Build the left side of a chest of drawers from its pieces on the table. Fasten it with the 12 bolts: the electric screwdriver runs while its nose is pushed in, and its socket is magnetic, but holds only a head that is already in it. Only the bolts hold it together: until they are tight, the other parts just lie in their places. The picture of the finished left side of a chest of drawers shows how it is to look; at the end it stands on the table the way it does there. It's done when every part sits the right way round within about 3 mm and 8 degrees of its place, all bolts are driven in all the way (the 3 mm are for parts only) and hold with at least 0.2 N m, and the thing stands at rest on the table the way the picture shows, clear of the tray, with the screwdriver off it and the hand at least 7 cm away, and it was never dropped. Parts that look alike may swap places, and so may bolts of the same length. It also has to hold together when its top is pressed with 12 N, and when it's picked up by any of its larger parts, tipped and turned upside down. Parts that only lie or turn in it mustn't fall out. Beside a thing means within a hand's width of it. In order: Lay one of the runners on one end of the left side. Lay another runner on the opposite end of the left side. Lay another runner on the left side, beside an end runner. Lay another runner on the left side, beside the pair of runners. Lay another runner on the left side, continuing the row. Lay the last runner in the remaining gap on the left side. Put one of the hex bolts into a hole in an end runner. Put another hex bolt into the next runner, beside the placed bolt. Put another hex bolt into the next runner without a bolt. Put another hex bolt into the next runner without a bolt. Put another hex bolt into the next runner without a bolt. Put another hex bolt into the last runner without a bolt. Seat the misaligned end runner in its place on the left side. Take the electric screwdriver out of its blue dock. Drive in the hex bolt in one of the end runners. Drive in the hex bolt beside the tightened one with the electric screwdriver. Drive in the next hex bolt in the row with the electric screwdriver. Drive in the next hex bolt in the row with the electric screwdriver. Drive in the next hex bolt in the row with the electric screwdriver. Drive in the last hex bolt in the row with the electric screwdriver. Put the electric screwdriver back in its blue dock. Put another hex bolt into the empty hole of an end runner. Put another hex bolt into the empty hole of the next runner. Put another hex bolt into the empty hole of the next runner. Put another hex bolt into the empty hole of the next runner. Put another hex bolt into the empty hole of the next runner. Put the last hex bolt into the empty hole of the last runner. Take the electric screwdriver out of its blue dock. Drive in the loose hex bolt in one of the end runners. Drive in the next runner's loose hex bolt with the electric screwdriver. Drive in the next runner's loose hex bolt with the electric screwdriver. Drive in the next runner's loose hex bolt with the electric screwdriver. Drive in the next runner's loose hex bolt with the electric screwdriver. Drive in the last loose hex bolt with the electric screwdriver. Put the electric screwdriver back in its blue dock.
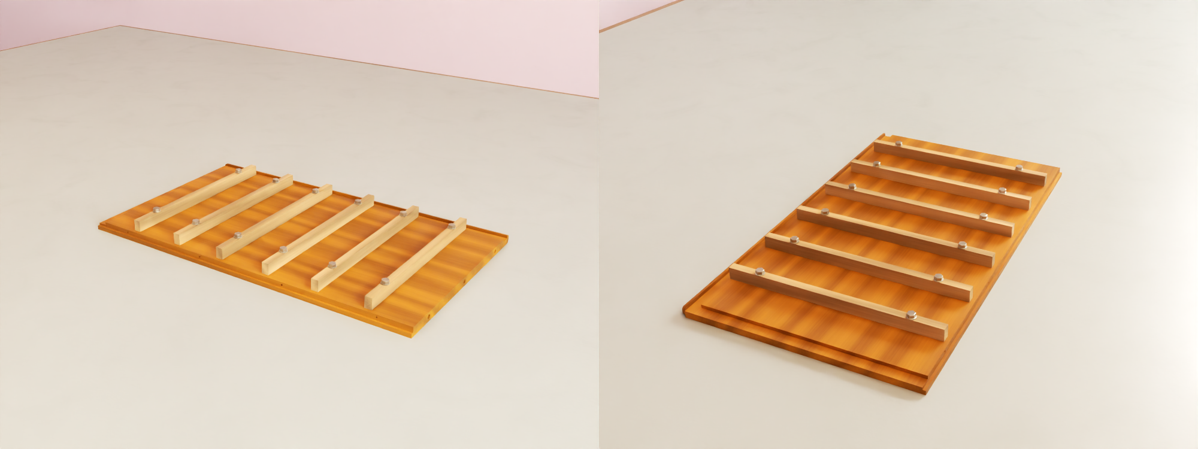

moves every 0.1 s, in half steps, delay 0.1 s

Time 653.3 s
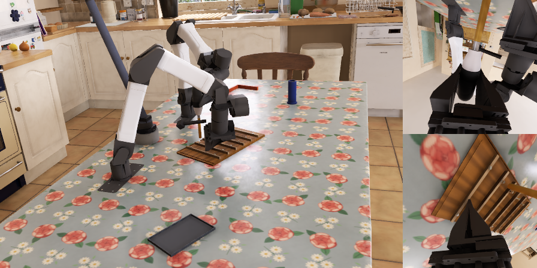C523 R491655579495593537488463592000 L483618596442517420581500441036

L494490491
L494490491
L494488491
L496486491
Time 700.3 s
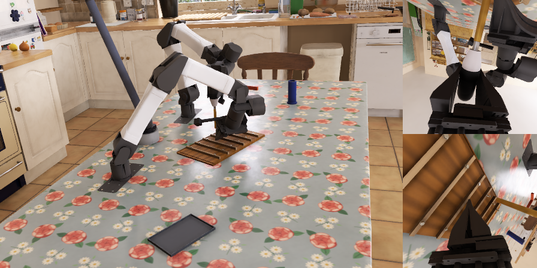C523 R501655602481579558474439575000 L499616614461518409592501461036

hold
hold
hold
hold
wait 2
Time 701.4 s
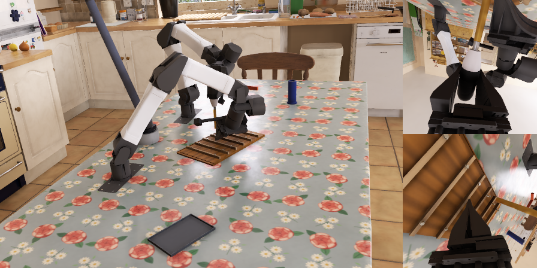C523 R501655602481579558474439575000 L499617614461518409592500461036

L497492488
L497494488
L497492488
L498492490
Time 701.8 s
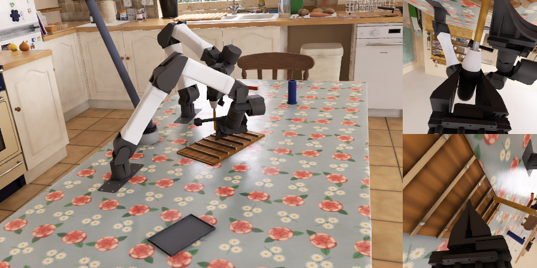C523 R501655602481579558474439575000 L499619613461518410592501461036

L498490490
hold
L501488491
L502490493493502494500
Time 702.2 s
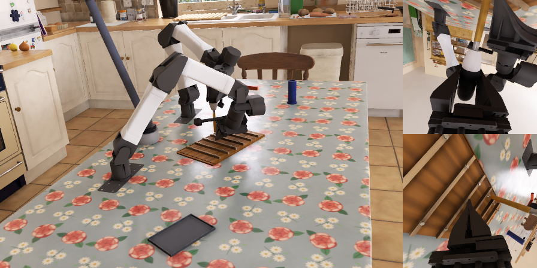C523 R501655602481579558474439575000 L498620613461518410592501461036

L500494494494502496500
L500498496497502497500
L498502494497500499500
L498506494499500498500
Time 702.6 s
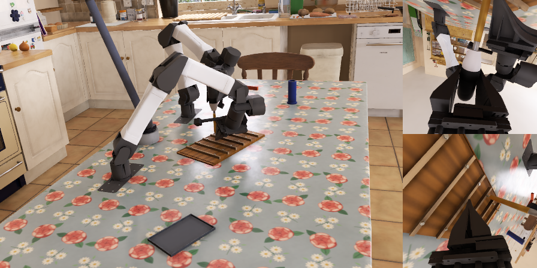C523 R501655602481579558474439575000 L499620613461517409592500461036

L500510494502498499500
L500512494
L500514496
L501512497
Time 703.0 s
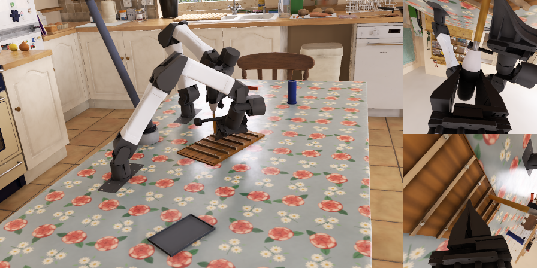C523 R501655602481579558474439575000 L498620612462517409592500461036

L499512498503498501500
hold
hold
L500510500
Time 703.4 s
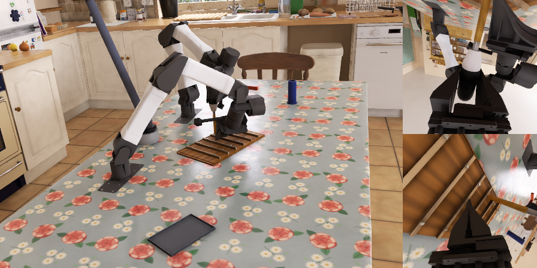C523 R501655602481579558474439575000 L498620612462517409592500461036

L504504499502500499500
L510494498499500498500
L510490498497502497500
L509486501
L504492505
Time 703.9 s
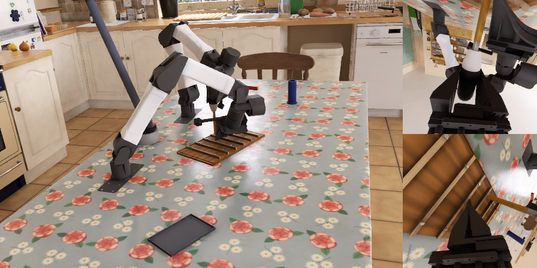C523 R501655602481579558474439575000 L498620612461517409592500461036

L497500510499500498500
L492502507
L491500504500498500500
L488502498
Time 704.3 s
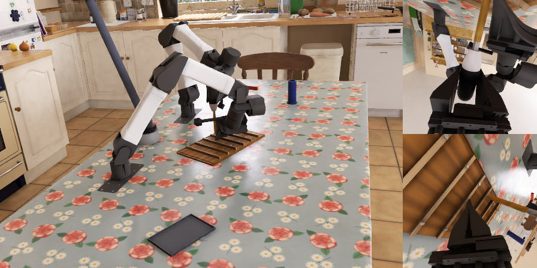C523 R501655602481579558474439575000 L498620613461517409592499460036

L491502495
L494498491
L501494487500500500500
L507492486499502498500
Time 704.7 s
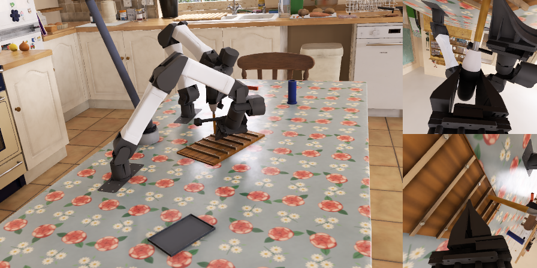C523 R501655602481579558474439575000 L498621612463518409593500462036

L512490491
L506494498
L500498504497504497500
L497500508
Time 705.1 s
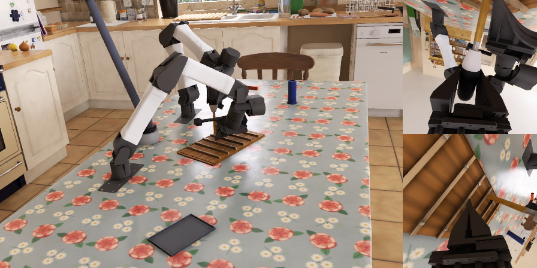C523 R501655602481579558474439575000 L498621611462518409592501462036

L497500510
L497500510
hold
hold
